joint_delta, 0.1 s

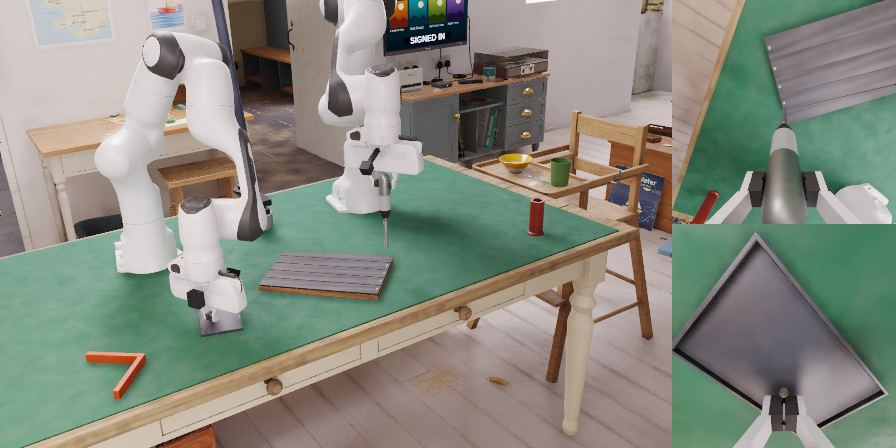R joints 49 30 -35 144 57 20 23, 481 -336 21, 0 0 -100, 88 48 0, 2. L joints 33 -2 -8 134 -1 48 -34, 509 143 250, 1 0 -100, -86 -50 0, 30. Camera 1823 -744 797, -81 45 -38, 51 86 -5

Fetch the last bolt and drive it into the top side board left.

R526477467513464509529499 L500499500500500501500470
